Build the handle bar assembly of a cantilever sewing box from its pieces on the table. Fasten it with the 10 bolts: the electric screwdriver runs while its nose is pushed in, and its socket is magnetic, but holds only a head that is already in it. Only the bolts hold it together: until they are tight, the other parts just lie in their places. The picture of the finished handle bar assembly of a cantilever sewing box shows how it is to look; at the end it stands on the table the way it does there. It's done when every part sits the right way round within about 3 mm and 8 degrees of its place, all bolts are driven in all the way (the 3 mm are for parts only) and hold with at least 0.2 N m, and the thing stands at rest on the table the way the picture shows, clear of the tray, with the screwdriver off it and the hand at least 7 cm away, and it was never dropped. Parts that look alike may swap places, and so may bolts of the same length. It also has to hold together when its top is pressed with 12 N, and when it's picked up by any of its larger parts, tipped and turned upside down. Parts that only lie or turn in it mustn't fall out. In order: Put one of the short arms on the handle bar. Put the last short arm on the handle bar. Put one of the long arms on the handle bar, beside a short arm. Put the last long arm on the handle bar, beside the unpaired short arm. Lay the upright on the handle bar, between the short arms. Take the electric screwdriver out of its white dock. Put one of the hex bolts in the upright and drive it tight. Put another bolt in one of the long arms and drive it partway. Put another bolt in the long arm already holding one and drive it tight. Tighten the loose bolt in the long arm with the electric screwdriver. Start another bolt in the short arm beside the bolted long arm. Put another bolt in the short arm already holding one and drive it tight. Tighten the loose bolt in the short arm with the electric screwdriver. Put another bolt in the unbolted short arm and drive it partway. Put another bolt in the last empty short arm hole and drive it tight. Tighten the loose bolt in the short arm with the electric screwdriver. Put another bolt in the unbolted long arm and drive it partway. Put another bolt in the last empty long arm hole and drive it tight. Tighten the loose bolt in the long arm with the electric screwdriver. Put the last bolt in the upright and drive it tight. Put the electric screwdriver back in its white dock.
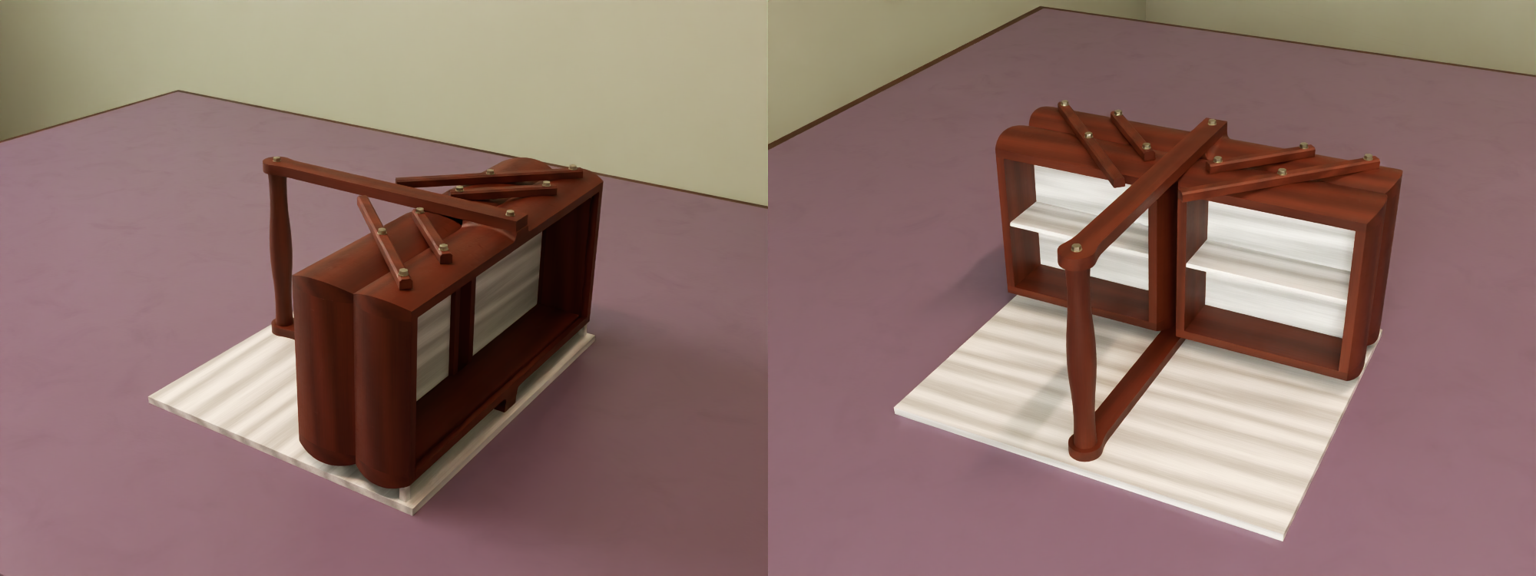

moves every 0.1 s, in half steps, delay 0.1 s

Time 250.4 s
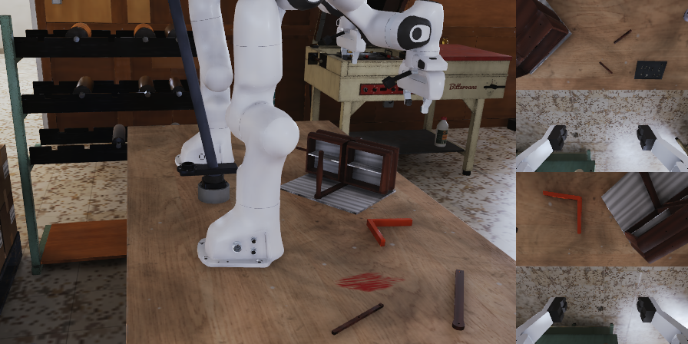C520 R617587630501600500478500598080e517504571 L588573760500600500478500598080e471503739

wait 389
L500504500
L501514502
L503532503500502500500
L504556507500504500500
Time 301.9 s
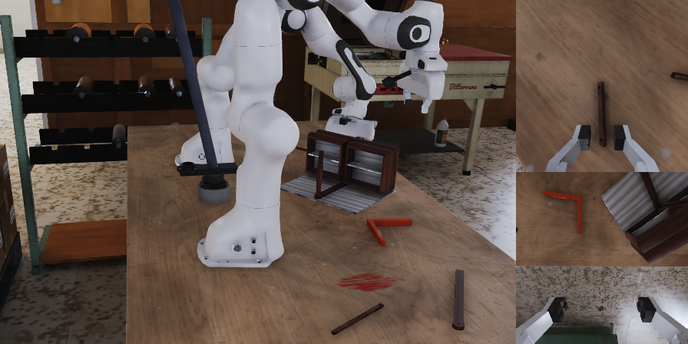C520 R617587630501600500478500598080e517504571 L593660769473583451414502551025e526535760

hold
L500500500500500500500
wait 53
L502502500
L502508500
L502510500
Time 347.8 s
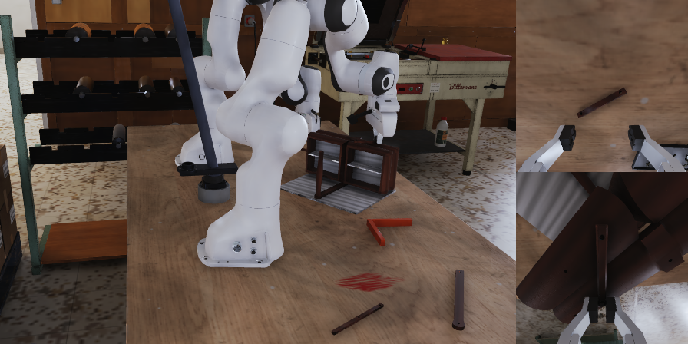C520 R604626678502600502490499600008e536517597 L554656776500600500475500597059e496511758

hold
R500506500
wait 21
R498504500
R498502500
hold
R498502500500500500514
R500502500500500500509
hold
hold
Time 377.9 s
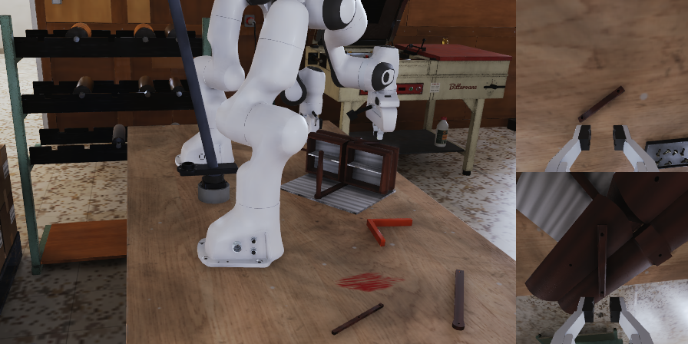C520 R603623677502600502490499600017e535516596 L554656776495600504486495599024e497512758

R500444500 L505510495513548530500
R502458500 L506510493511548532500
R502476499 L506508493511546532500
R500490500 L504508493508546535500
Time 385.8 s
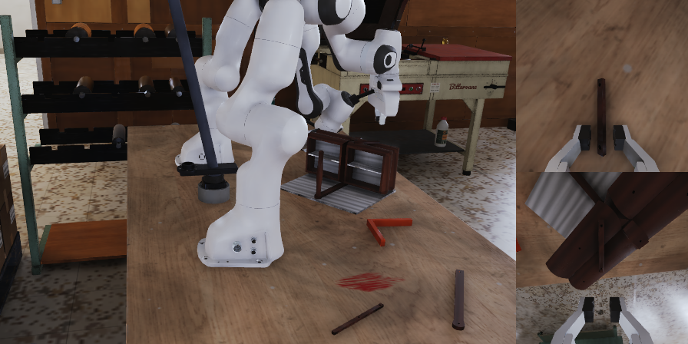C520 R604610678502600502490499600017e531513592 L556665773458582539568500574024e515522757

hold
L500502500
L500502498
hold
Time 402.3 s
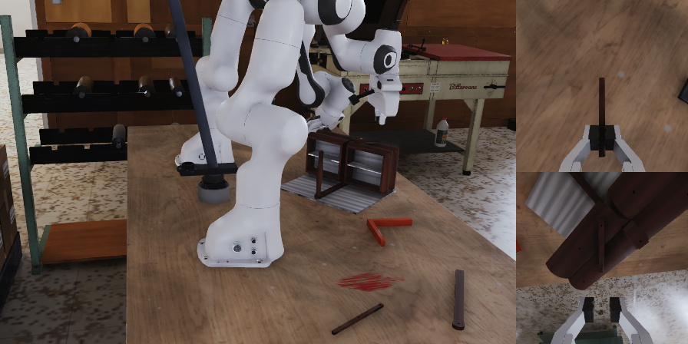C520 R604610678502600502490499600017e531513592 L557652771460583538571503570006e506515750

L510434453472534497500
R500498502502500500500 L510424445468540496500
R496496509504498507500 L510418443467544494500
R490492522511496515500 L508416442467546492500
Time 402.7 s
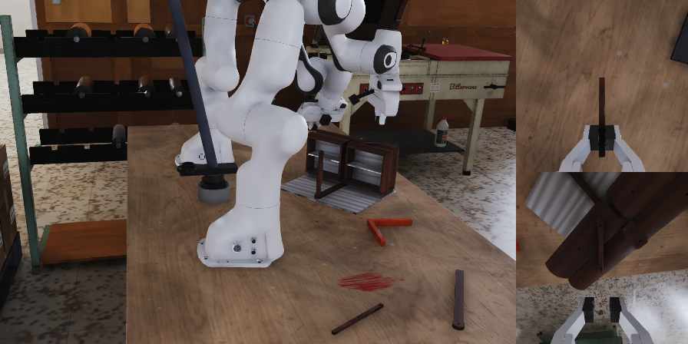C520 R603610678502600502490498600017e532513592 L558640762469590530586513550006e492507744

R486488540517492529500 L509418440469546490500
R481484557525488539506 L507418438471546491500
R477480568533488548500 L507418438474548489500
R473476576538488553500 L507416438475550485500
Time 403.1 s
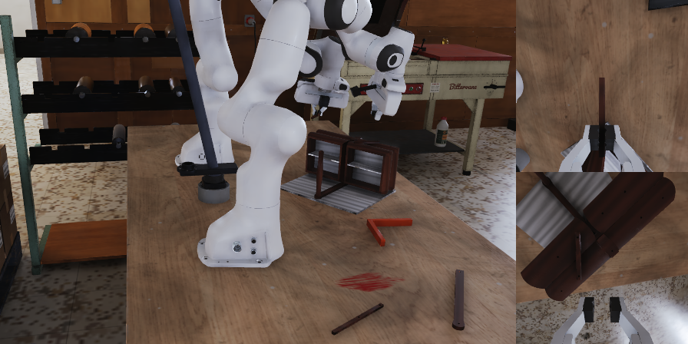C520 R601608685483598513487485598017e536516594 L560623750483597518598514515006e472503734

R475472576540488553500 L504414441475550483500
R475472576542488554500 L504416443477548484500
R475472576544488554500 L505420448481546485500
R475474576544490554500 L506428452484542483500
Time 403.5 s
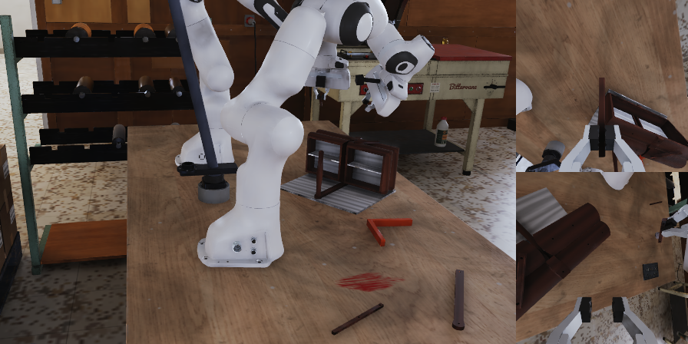C520 R595602701448578535489454588023e547524598 L561605737499600504597502477006e453504730

R472474578545492552500 L506440458487536486500
R466478576545494551500 L506454467490528489500
R457484572543494550500 L505470479494518492500
R446492565537496542500 L503482486495510495500
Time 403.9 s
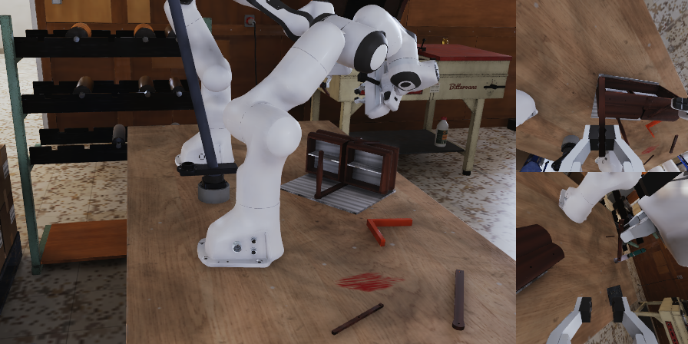C520 R588597719421535550508426566023e559538603 L562591728510599494586488450006e443505733

R437502554522498526500
R438506542510500511500
R453506529
R473506516
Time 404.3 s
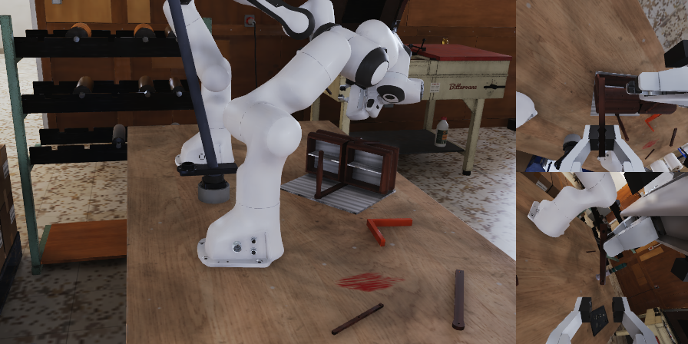C520 R575597730416515552520419556023e561546607 L563590727511599492584486448006e442506734

R488502507
hold
hold
hold
hold
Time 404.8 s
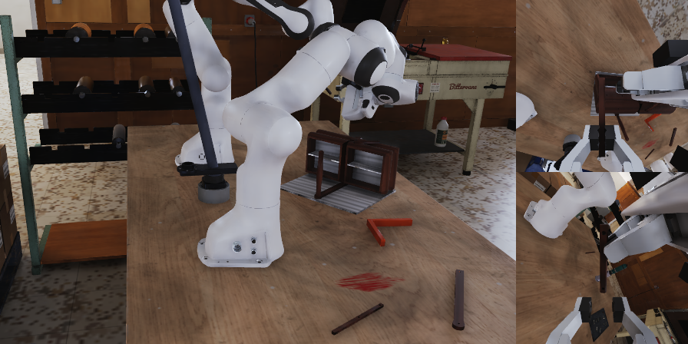C520 R573598731416514552520419556023e561546608 L563590727512599492584485448006e441506734

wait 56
R495500503
R490502508499502498500
R484502513
R480502515499502496500
R480502514
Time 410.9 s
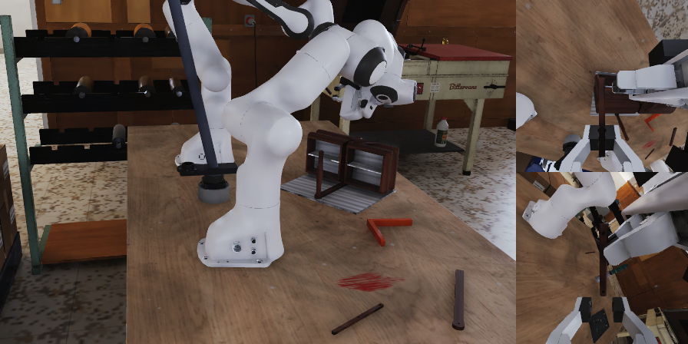C520 R572598733416515552521420556023e560546609 L563590727512599492584485448006e441506734

R483500512
R490500508
hold
R498500501
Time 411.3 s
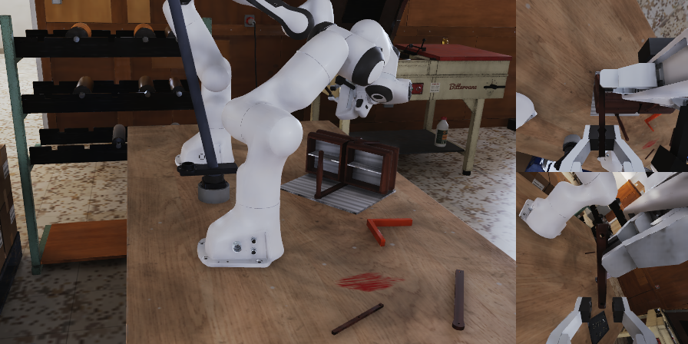C520 R569598735416515552520420556023e559546610 L563590727512599492584485448006e441506734

hold
hold
Re506500491
R500500500
hold
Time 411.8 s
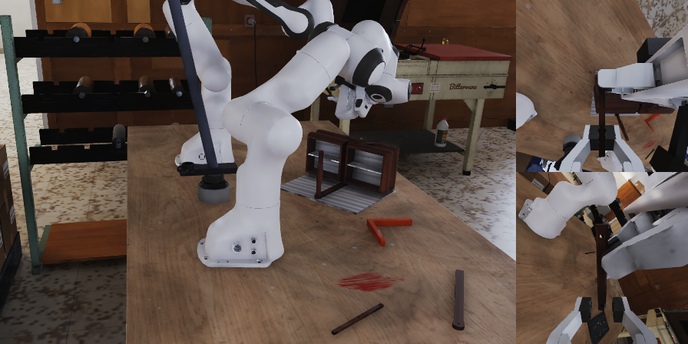C520 R568598735416516552520420556023e560546609 L563590727512599492584485448006e441506734

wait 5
R500498500500502498477
hold
hold
hold
hold
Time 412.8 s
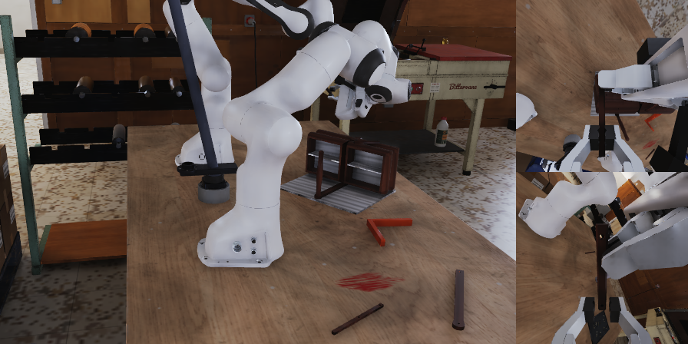C520 R568598735416516552520420556009e560546609 L563590727512599492584485448006e441506734

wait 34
L502502500500498502518
hold
R500500500
hold
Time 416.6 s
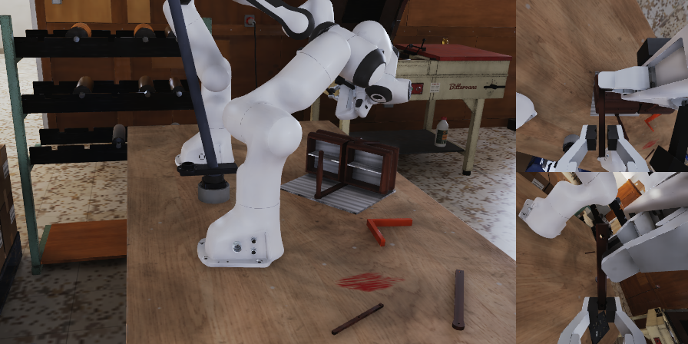C520 R569598735416516552520420556008e560547609 L563590727512599492584485448019e442506734

hold
L500500502
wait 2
L500496500
L500486502
L497468503
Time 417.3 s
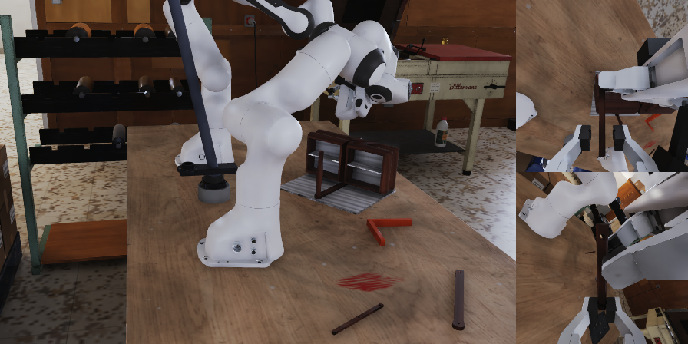C520 R568599735416516552520420556008e560546609 L563590727512599492584486448024e441506734

L494444507
R501502496501500496500 L488442530500496500500
R500506492501498488500 L483462568500488502500e474510489
R502510484504496474500 L482488596499478504500
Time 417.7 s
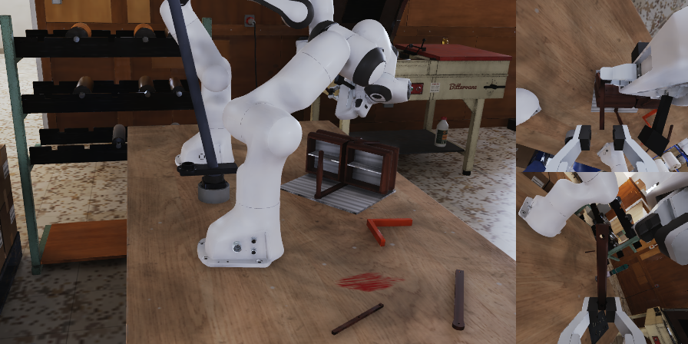C520 R568599735417517553519419556008e560546609 L561580729512599492585486449024e437507734

R502516476506492458500 L487506608497466505500
R502518469507488446500 L487514610497456505500
R499522465504484441500 L481518609496446507500
R499524463503482439500 L473514607496442507536
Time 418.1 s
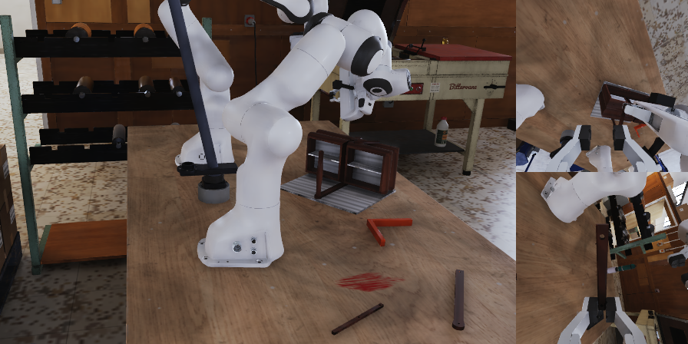C520 R569602730421537550493415552008e556538606 L558580751510599492595488470024e437508731

R501524463503478439500 L469516606496440507500
R501522463503474441500 L464514602499440506500
R502522461500472442500 L457512598499440506500e514498477
R502522461498470444500 L447510596499440506500
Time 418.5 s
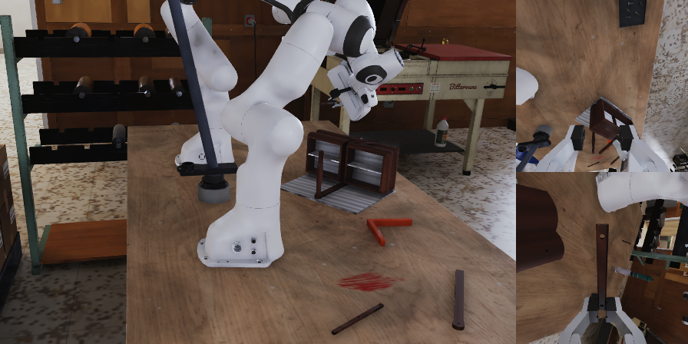C520 R569606723435563542455423545008e547528604 L553583770509599493599492508038e440507729

R502522461495468445500 L441512594499440506500
R501524463491464446500 L438520590499440506500
R501522463488462448500 L434528582499440506500
R499522463486462449500 L429538575499440506500
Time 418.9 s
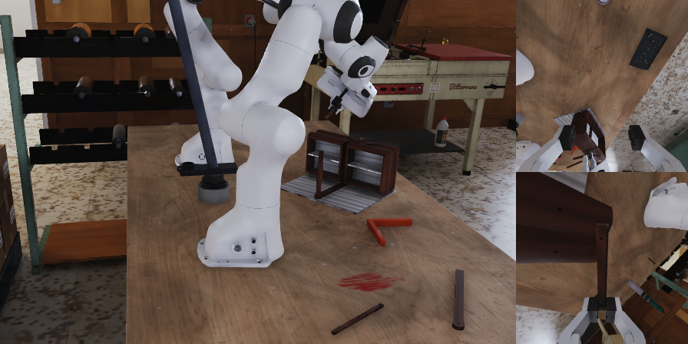C520 R570611714460588526416453529008e539522602 L540586793507600494584497555060e442507725

R502520459486460451500 L425546570500440506500
R502526461482462456500 L422554563500440506500
R502532468481464462500 L421560559499440506500
R499538479484474473500 L422562557499440506500
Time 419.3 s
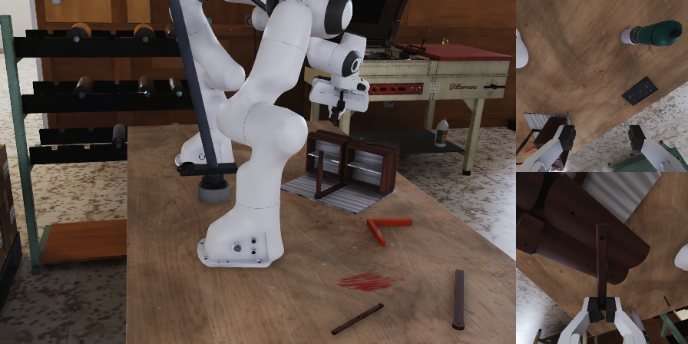C520 R570615706488599509401488505008e532518601 L524595808506600496552501585060e446506724

R501538490491486485500 L423562553500440506500
R499536496 L422562546501440504500
R498526500 L422566540501440504500
R498516501 L420570531501440504500
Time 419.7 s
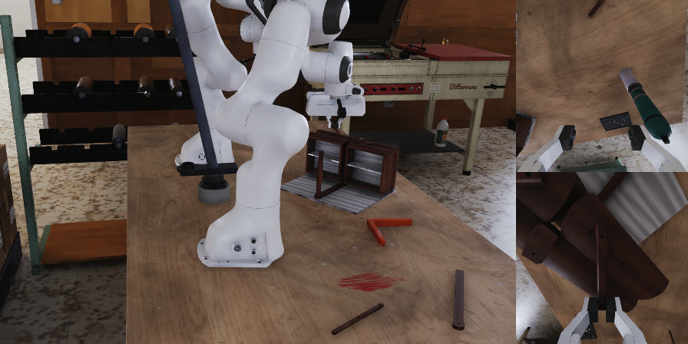C520 R570623703500600501400500492008e532519603 L508608819504600496510503599060e452504728

L422574524500440506500
L421574519503440505500
L421576517503440505500
L422578515501442504500
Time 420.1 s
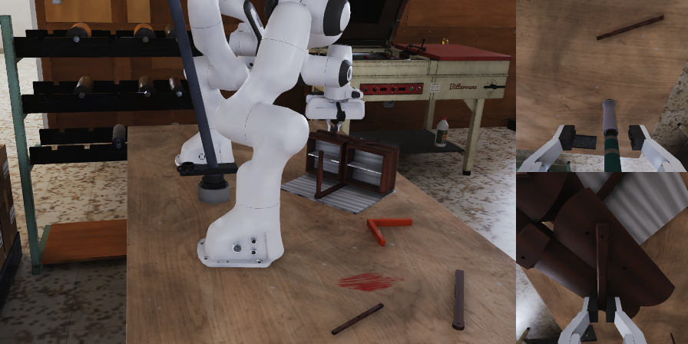C520 R570625703500600501400500492008e532519604 L491622824502600498466503594060e458503735

L424580514501444504500
L422580513501452502500
L422580513501464502500
L434578510503476503500
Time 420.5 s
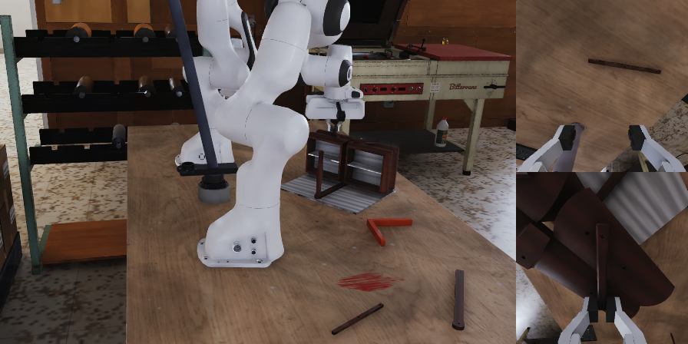C520 R570625703500600501400500492008e532519604 L475639828501600498432502573060e464503751

L453574507504486501500
L474562504502494500500
L489544501
L498524500
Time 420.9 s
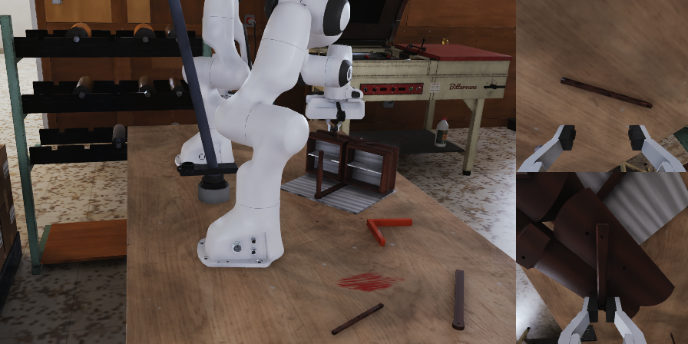C520 R570625703500600501400500492008e532519604 L464652829501600499423501564060e469509769

L500510500
hold
hold
hold
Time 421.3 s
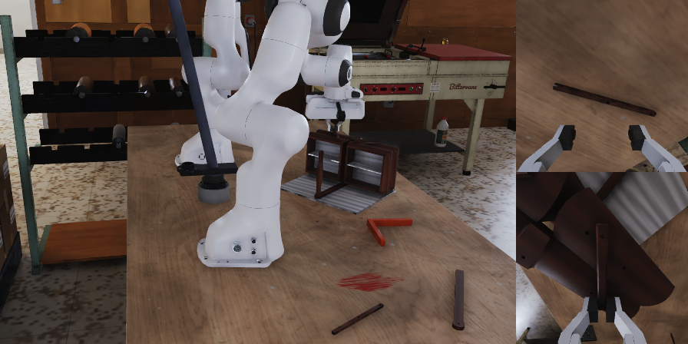C520 R570625703500600501400500492008e532519604 L464657829500600499423501564060e470510773

hold
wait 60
R506500501500502498500
R512502501
R516504502
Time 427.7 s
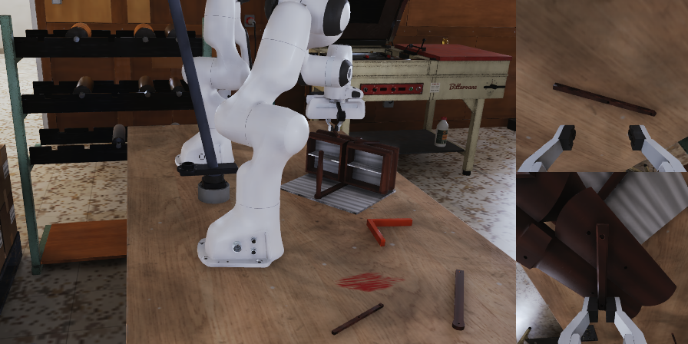C520 R570625703501600501400501493008e532519604 L464657829500600500423501564060e470510773

R516504500
R510506501
R504508499
R500508500
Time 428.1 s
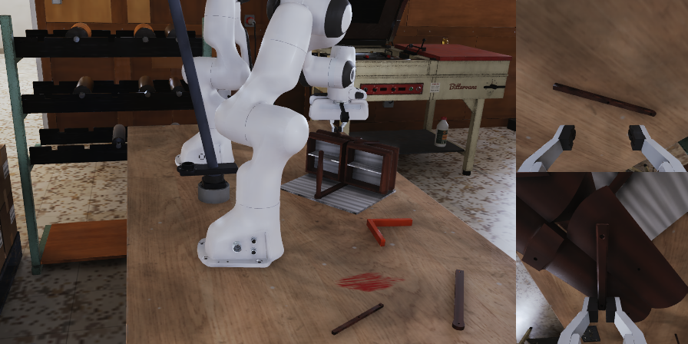C520 R573626703501600501400501493008e533520604 L464657829500600500423501564060e470510773

hold
R498502500
R500502500
R500502500
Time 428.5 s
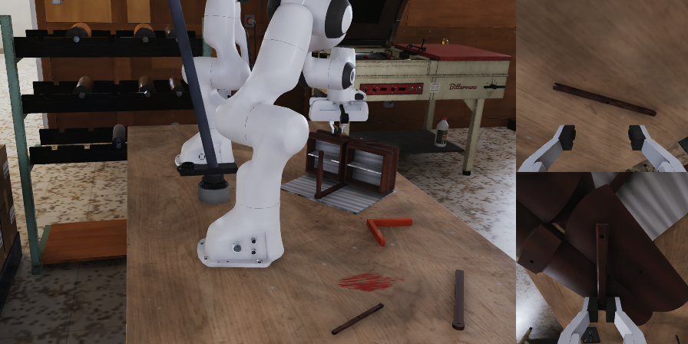C520 R573627703501600501400501493008e534521605 L464657829500600500423501564060e470510773

R500504500
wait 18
R500502500500500500514
R500502500500500500509
hold
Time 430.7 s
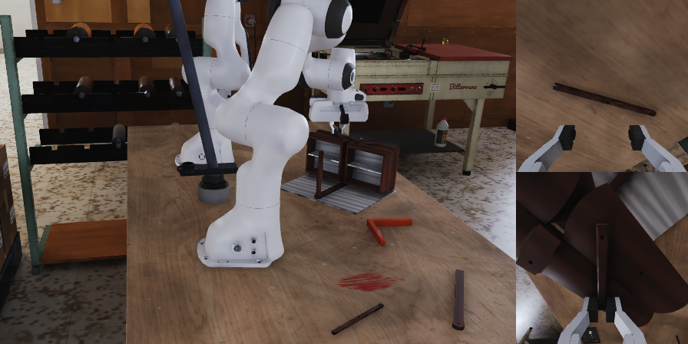C520 R573627703501600501400501493008e534521605 L464657829500600500423501564060e470510773

hold
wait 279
R500500500 L500500500500498500463
R500494500 L499502504500492500500
R500484500 L496502507500484500500
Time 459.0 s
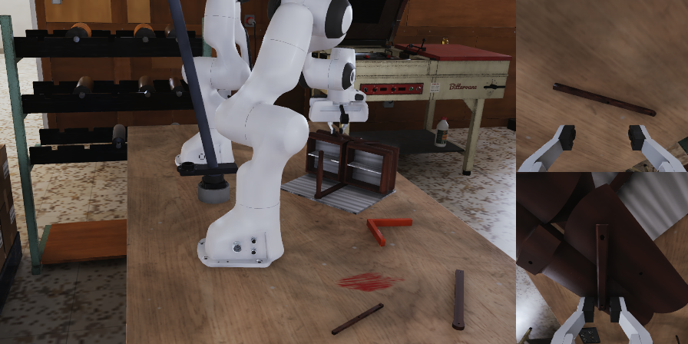C520 R573627703501600501400501493017e534521605 L464657829500600500423501564060e470510773

R500464502 L488504514500468500500
R500450502 L482508520500452500500
R500440500 L478510523500442500500e500512523
R501440496 L477508525500438500500
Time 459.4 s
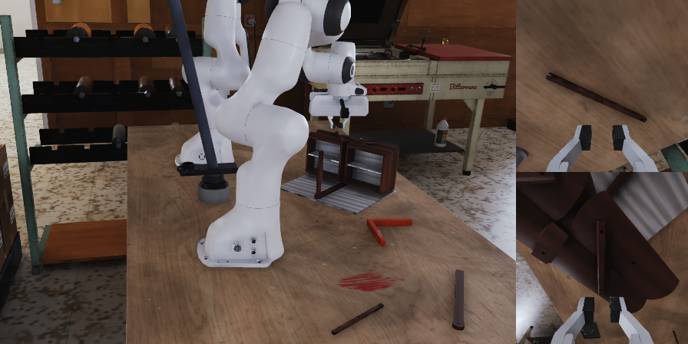C520 R573621704501600502400501493017e532519603 L462658832500600500411501545023e471512775

R500452498 L475508525500436500500
R500472500 L477510525500438500500
R498488500 L477510525500438500500
L479510528500438500500
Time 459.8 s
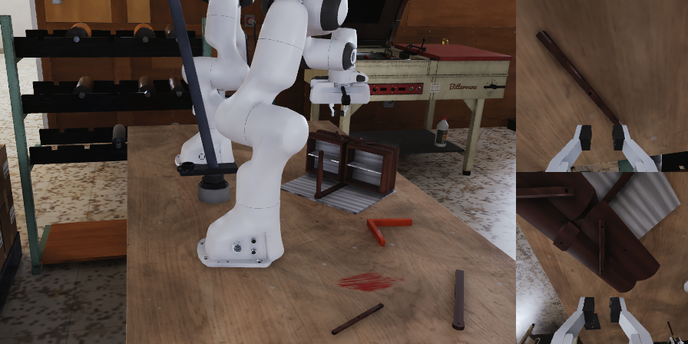C520 R573611703501600502400501493017e530516600 L457660837501600500400501499023e472514780

R500500500 L481508526500442502500
L482506522500450502500
L487504517500464500500
L491504510500476500500
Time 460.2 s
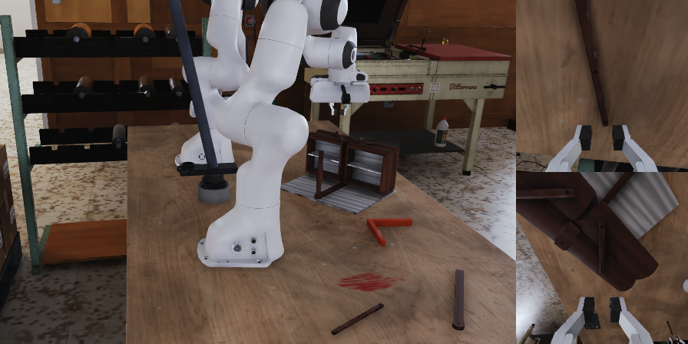C520 R573611703501600502400501493017e529516599 L453661842500600499408500461023e475517784

hold
L498500501500498500500
L498500500500500500500
hold
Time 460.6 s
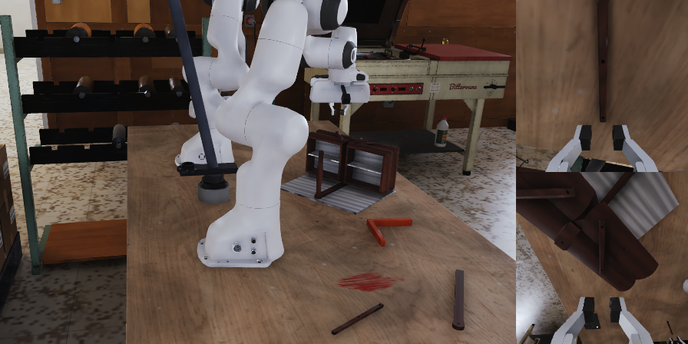C520 R573611703501600501400501493017e529516600 L452662844500600499415500448023e475518785

hold
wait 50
L500502500
L500508500
L500510500
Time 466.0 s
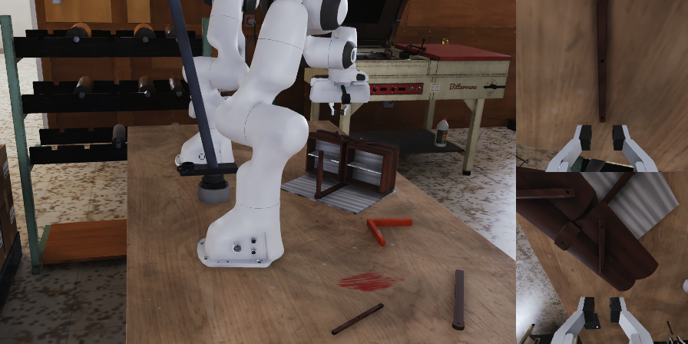C520 R573611703501600501400501493017e529516600 L451662844500600499415500447023e475518786

L500510500
L501510502
L500510500
L500508500
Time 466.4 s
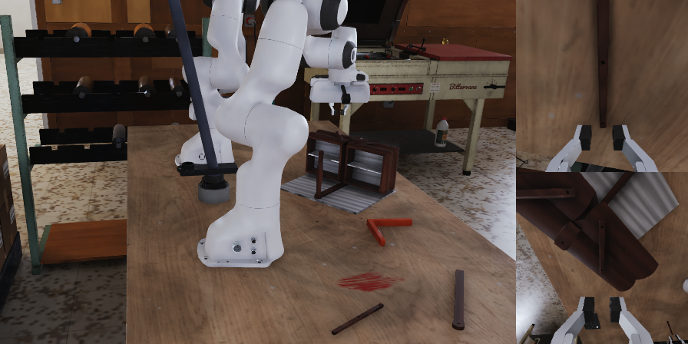C520 R573611703501600501400501493017e529516599 L452664844500600499415500448023e475520787

L500506500
L500506500
L500504500
L500504500
